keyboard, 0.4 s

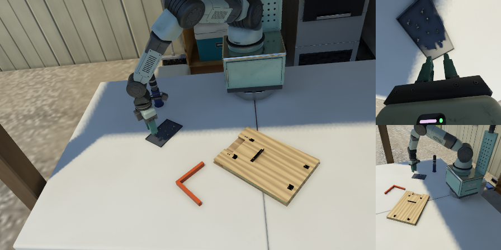R -288 820 912, 1 100 0, 52 0 -85, 28. Camera 1654, -11 67 74, 99 16 0

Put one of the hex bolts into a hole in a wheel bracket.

> a11 f14 w8
